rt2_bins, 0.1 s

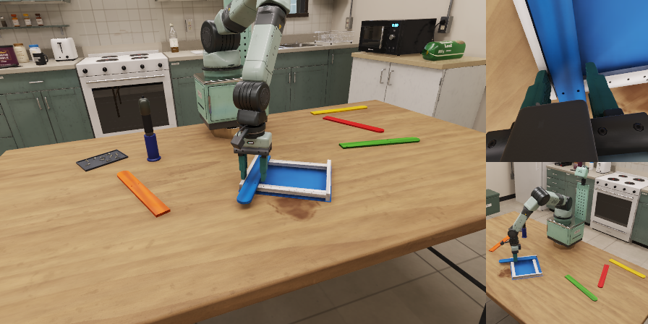R 476 -85 37, 0 0 -100, 56 83 0, 46. Camera 1168 -337 431, -86 28 -43, 32 95 -4

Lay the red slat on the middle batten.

0 128 128 130 128 128 128 130
